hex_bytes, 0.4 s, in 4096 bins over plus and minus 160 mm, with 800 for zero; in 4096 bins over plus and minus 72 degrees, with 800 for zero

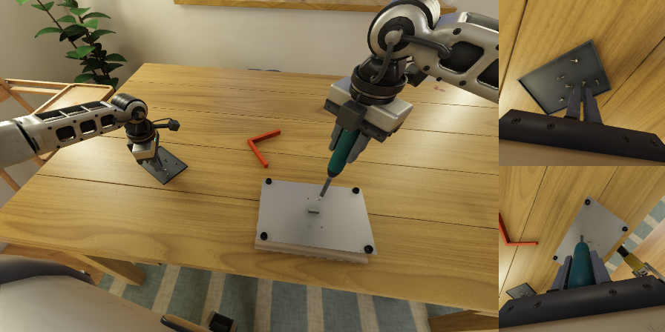R 182 297 289, 0 100 0, 61 0 -79, 31. L -282 510 429, 0 100 0, 19 0 -98, 7. Base. Head 18 50. Camera 540, 0 77 64, 100 0 0

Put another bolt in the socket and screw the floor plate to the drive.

7FA7FD85F800800800CF580C8028AC800800800EC6800800800800800
